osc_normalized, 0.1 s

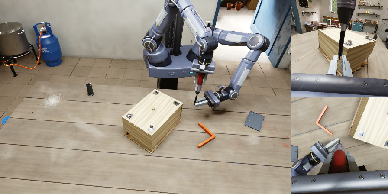R 468 -20 325, 0 0 -100, -42 -91 0, 31. L 469 -10 158, 8 -98 -16, -100 -9 1, 9. Base. Camera 1309 -475 1033, -73 14 -67, 18 98 1

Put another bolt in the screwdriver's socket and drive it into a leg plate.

[0.000, 0.000, 0.000, 0.000, 0.000, 0.000, 0.61, -0.002, 0.000, -0.005, 0.000, 0.000, 0.000, 0.74, 0.000, 0.000, 0.000]
